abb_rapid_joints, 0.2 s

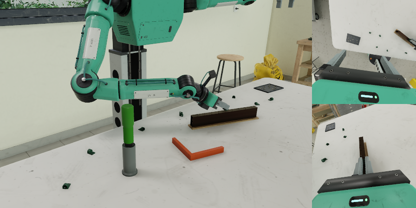R joints 30 33 -58 103 66 -33 153, 546 11 78, 31 82 -49, 93 -36 0, 8. L joints 101 74 -74 101 98 -115 29, 499 489 460, 0 0 -100, 0 -100 0, 110. Torso joints 680. Base. Camera 1161 -896 500, -70 61 -36, 65 76 0
T_ROB_R: MoveAbsJ [30.2,33.1,-58.4,102.6,65.5,-33.2,153.4], vmax, fine, tool0;
T_ROB_R: g_MoveTo 8.4;
T_ROB_L: MoveAbsJ [100.8,74.2,-73.8,100.5,98.4,-115.4,28.6], vmax, fine, tool0;
T_ROB_L: g_MoveTo 110.0;
Set_torso [679.9];
Set_base [0.0,0.0,0.0];

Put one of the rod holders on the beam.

T_ROB_R: MoveAbsJ [30.0,33.1,-58.5,102.2,65.9,-32.8,152.7], vmax, fine, tool0;
T_ROB_R: g_MoveTo 0.4;
Set_base [-0.1,0.2,0.0];
